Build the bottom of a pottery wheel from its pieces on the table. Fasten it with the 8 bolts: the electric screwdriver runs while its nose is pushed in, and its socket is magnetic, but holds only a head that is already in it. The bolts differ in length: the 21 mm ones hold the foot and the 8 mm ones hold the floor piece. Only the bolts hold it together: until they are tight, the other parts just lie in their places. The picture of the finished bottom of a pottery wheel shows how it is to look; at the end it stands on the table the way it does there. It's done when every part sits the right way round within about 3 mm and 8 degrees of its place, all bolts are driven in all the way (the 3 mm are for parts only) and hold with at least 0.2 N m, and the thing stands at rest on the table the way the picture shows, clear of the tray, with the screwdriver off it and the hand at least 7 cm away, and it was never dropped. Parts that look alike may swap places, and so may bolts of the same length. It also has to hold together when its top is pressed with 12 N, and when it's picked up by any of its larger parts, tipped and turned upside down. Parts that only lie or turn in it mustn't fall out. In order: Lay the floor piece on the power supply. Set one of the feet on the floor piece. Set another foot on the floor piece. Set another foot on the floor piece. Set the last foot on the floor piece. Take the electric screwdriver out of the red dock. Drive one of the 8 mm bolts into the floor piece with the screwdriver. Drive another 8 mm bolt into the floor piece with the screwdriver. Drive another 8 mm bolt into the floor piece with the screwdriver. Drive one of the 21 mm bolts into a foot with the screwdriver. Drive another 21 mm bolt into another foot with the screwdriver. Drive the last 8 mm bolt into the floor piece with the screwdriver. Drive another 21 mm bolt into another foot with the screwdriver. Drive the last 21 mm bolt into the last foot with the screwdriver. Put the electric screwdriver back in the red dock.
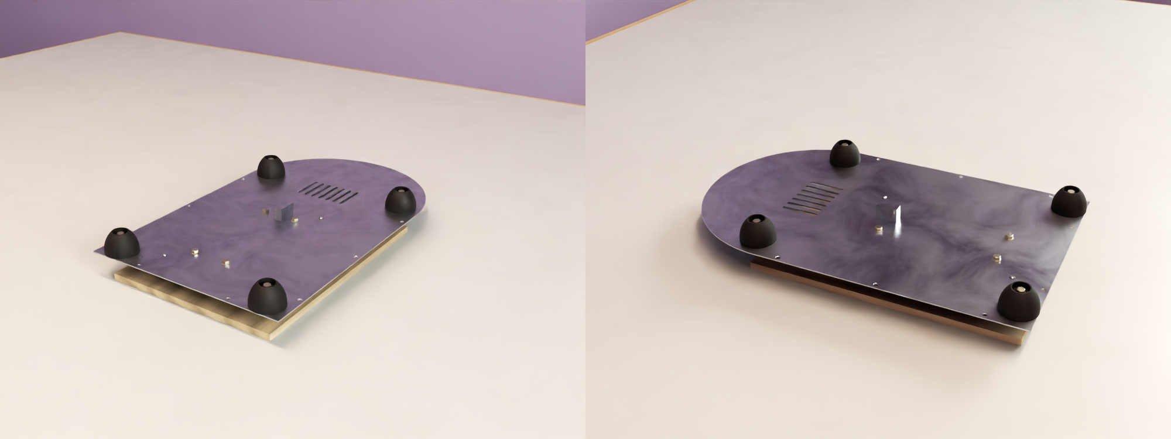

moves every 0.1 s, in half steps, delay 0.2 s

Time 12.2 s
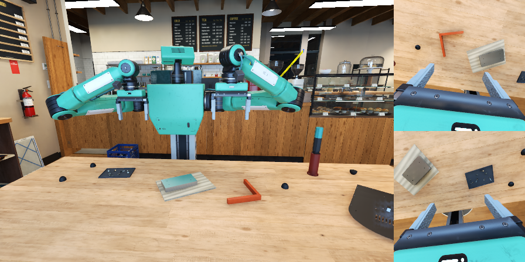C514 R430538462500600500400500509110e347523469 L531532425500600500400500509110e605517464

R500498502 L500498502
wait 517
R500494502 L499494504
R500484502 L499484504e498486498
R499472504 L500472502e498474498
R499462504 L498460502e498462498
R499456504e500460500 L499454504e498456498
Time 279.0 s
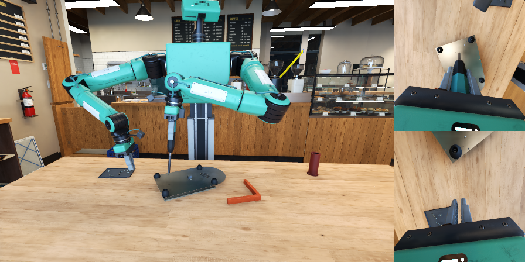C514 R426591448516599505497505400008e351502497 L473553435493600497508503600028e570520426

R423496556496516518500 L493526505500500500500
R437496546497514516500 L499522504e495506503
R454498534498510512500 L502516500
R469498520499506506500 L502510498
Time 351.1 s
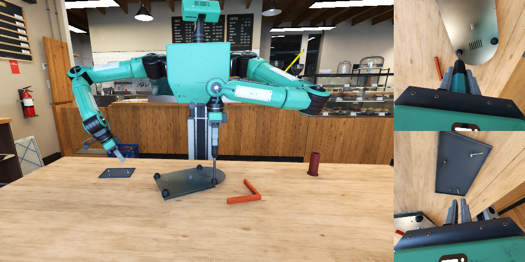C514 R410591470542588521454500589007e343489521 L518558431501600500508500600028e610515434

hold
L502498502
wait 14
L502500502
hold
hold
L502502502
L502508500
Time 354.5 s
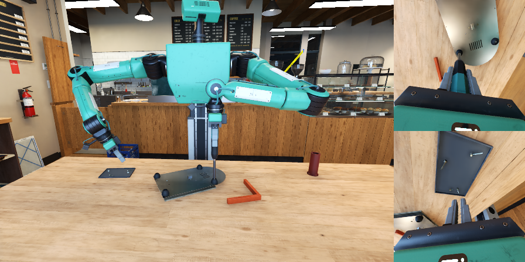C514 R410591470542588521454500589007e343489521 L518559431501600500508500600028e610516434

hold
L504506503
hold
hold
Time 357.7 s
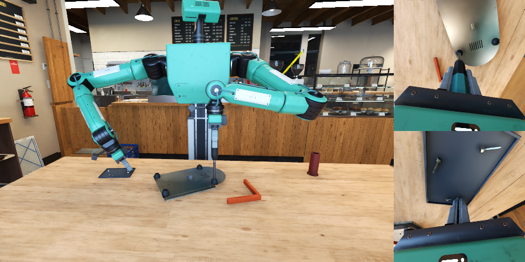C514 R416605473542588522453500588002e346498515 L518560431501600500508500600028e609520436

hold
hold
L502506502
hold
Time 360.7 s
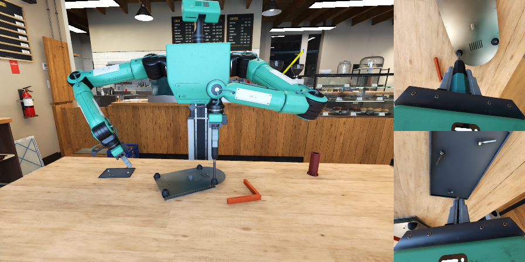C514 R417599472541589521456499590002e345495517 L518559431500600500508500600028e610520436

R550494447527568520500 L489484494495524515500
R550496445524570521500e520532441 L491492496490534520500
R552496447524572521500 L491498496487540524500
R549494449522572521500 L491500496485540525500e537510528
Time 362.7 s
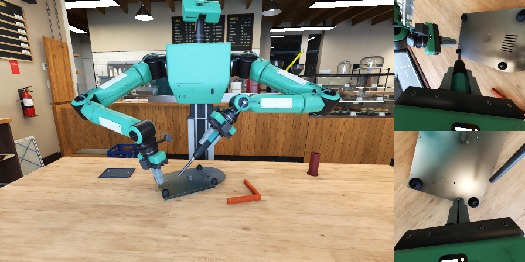C514 R467593416522597508570490429002e382524464 L507558425434572477567570525028e634519455

R541482470507556507500
R533480488503526505500
R522482500
R513486505
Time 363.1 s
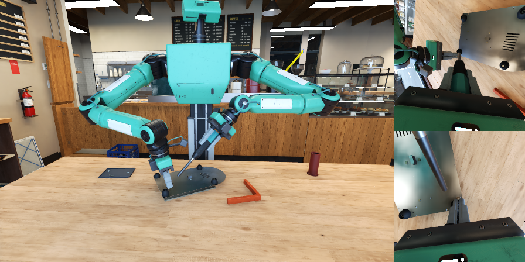C514 R477591408518598506533499406002e391527458 L507559425434571477567570524028e634519455

R507492506e504492493
hold
R500498502
hold
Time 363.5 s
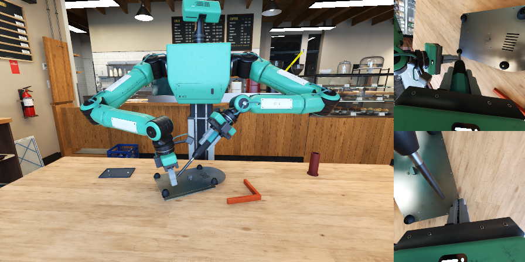C514 R480589408518598506533500405002e392526456 L507558425434571477567570524028e634518455

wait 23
R499498506
R498498510
R496498518
R495498525
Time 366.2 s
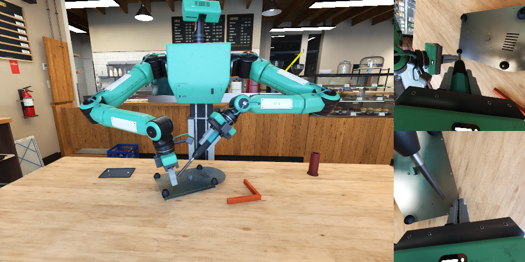C514 R480589409518598506533500405002e392526456 L507558425434571477567570524028e634519455

R492498527
R492498527
R494500521
R495500515
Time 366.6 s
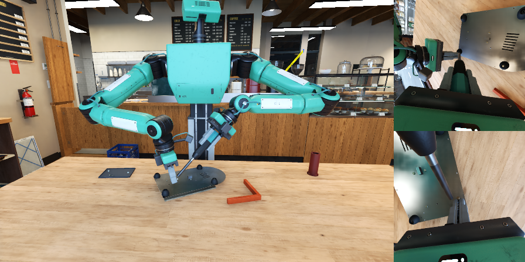C514 R479588413518598506533500406002e390526458 L507558425434571477567570524028e634519455

R496498507
hold
hold
hold
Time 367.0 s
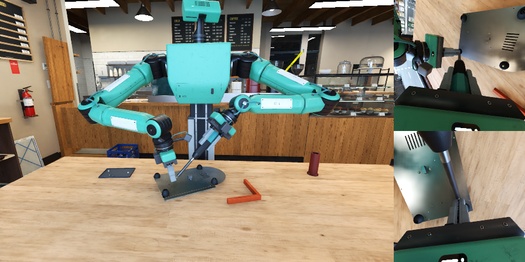C514 R478588416518598506533500406002e388526460 L507558425434571477567570524028e634519455

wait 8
R502496502
R504494503
R504494503
R504494503
R505494503
R505492505
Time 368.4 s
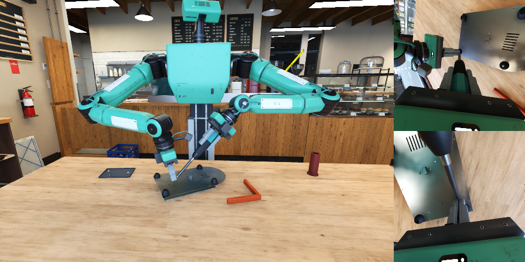C514 R478588416518598506533500406002e388526460 L507558425434571477567570524028e634519455

R500496502
R500498502
hold
hold
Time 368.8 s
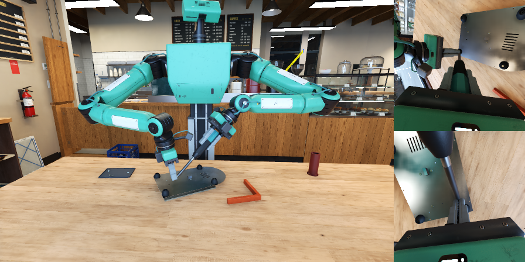C514 R479587416518598506533500405002e389526459 L507558425434571477567570524028e634518455

hold
hold
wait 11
L500498502513484505500
L498498502534464511500
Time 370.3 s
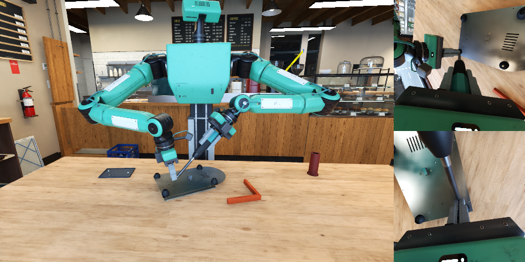C514 R479588416518598506533500405002e389526459 L507558425434571477567570524028e634518455

L498500502546450515500
L498498502549446518500
L500498502549446518500
L498498502550446516500
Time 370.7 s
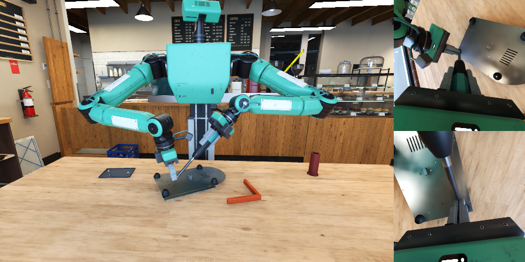C514 R479588416518598506533500406002e389526459 L507558425434572477551565556028e634522457

L498500502550446516500
L500500502550446516500
L500498502550446516500
L500498502550448516500
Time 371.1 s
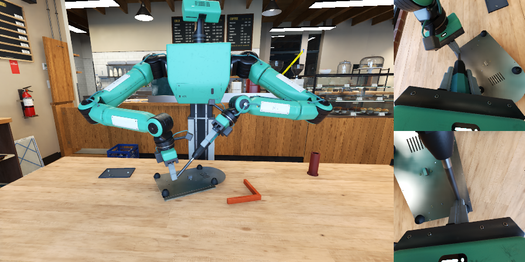C514 R479587416518598506533500405000e389526459 L506559425433571478510538592028e632530462

L500500502529468508500
L498500502500498500500
L498498502489512496500
L500498502493508496500
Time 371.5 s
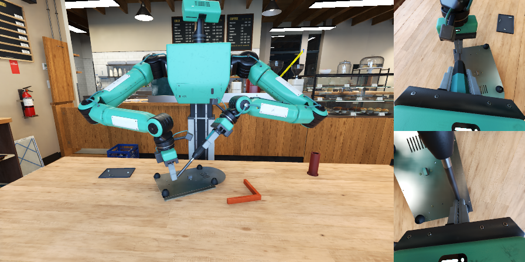C514 R479588416518598506533500405001e389526459 L506559425433571478486517597028e631534465

hold
hold
hold
hold
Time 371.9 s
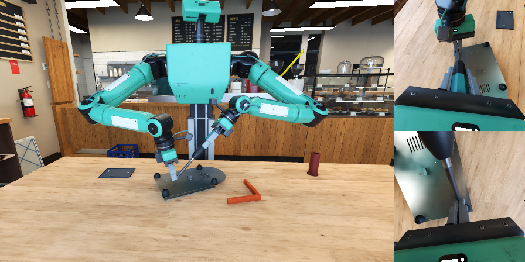C514 R479588416518598506533500405002e389526459 L506559425433571478491522597028e631533464

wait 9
R500498502500500500514
R500498502500500500512
hold
hold
hold
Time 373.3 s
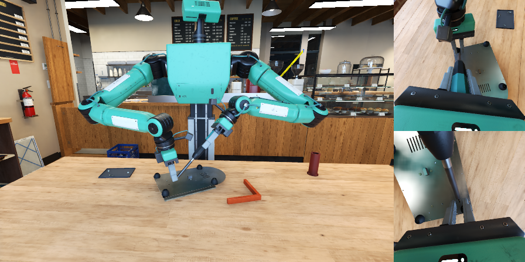C514 R479587416518598506533500406013e389526459 L506559425434572478491522597028e631533464

hold
hold
hold
hold
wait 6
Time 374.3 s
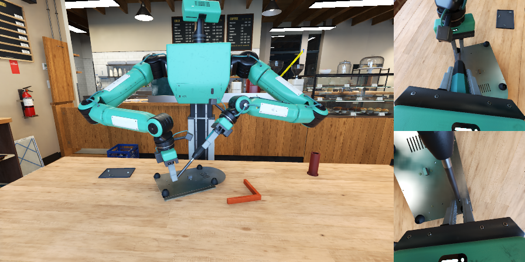C514 R479588416518598506533500405014e389526459 L506559425434572478491522597028e631533464

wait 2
R498502502
R494504501500500500495 L504494503
R487508503498494500500 L507490504
R480510506496484499500 L509486506
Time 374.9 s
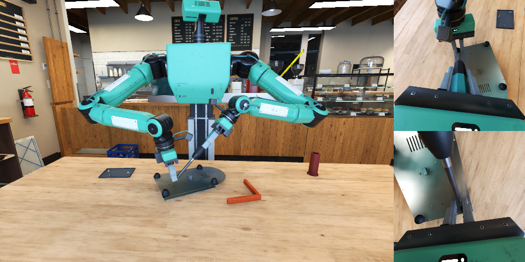C514 R478588416518598506533500406014e389526459 L506559425434572478491522597028e631533464

R472508517492462498500 L513484509
R466504528488440498500 L514480509
R463500533486428499500 L518476512
R464500536486424499500 L517472516500500498500
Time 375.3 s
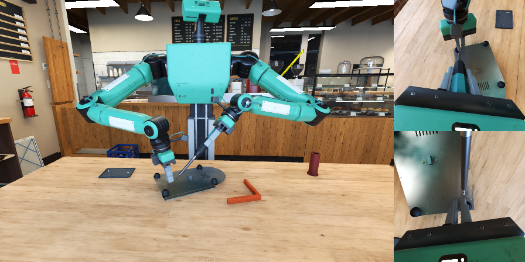C514 R474590418517598506550496414007e386525461 L509557426434572478491522597028e632532465

R462498535486422499500 L510474531503502486500
R460500537488422500500 L498478551508504473500
R460500537488424500500e466470516 L485482562509504467500
R460500537488422500500 L482484566509504465500
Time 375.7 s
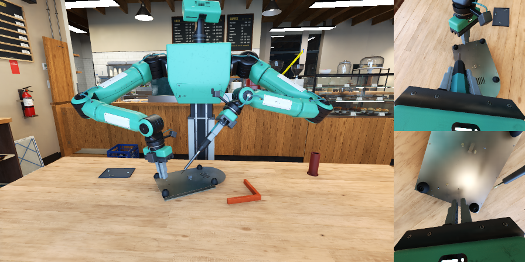C514 R465590426515599505591489460007e376520466 L511551432441578480494520598028e632529461

R462496535488422500500 L483484564509504465500
R462496535490424500500 L483484564511504466500
R462496535490424500500 L482482566511504466500
R462498535490422500500 L482480566512504464500e392476421
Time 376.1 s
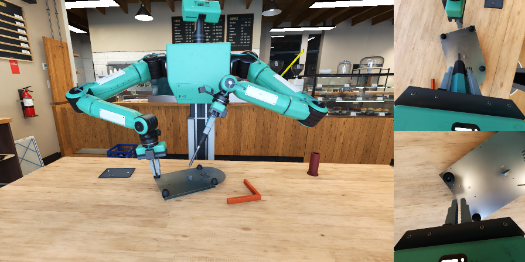C514 R458590432512599504599487508007e371515469 L509549443459590486500515599028e621530451

R462500537490422500500 L482480566512504464500e393446413
R462500537492422500500 L484482566512506462500e393428415
R462500537492422500500 L490494559511506466500e409434436
R462498535492422500500 L492506547508504473500e429448457
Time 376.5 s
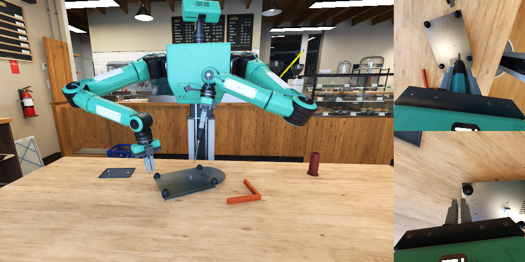C514 R449590440510599503575490565007e363509476 L505545458487599496507505600028e594521430

R462500535491422502500 L496518532505502485500e460466476
R465498534493422503500 L498520518e486480489
R464498536493422503500 L500520510e501486494
R464498536494422501500 L503516507e503484495
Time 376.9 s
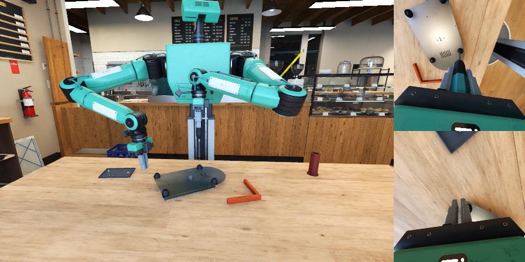C514 R442590446508600502535495594007e359504480 L503548465500600500509500600028e584515425

R464500536494422501500e480472527 L501512504e503482495
R462498535495422503500 L502506500e504478493
R462498535495422503500
R462500537495422503500
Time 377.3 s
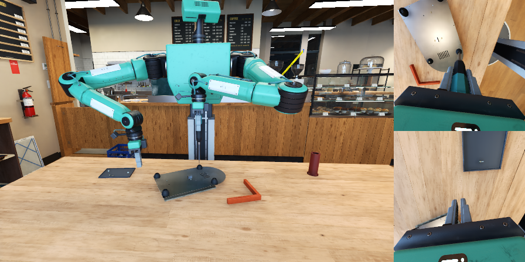C514 R433590454505600501473501596007e353497488 L503552465500600500509500600028e584510423

R464498538496422501500
R464498538497422504500e485474532
R464498536497422504500
R465498534497422504500
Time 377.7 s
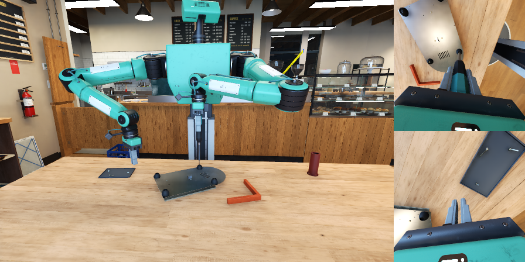C514 R426591460504600500430502572007e349494494 L503552465500600500509500600028e584510423

R467500532499428504500
R472498529499436504500
R479498522500454502500
R487498516500470502500
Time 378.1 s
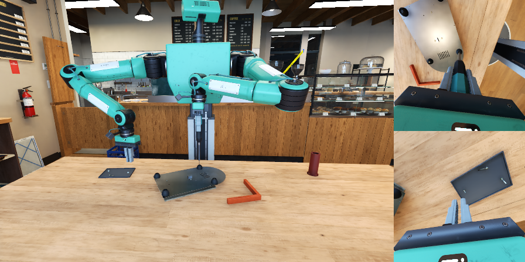C514 R418591467501600500403501526007e346489502 L503552465500600500509500600028e585510423

R492498509500484502500
hold
R500498502500500500500
hold
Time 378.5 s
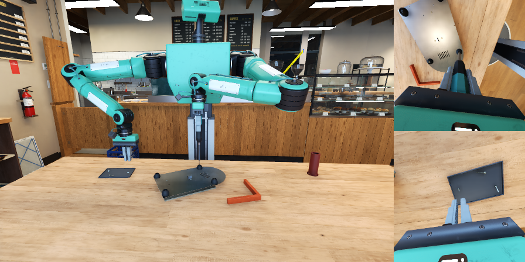C514 R415591470500600500400500507007e345487507 L503552465500600500509500600028e585510423

hold
hold
hold
hold
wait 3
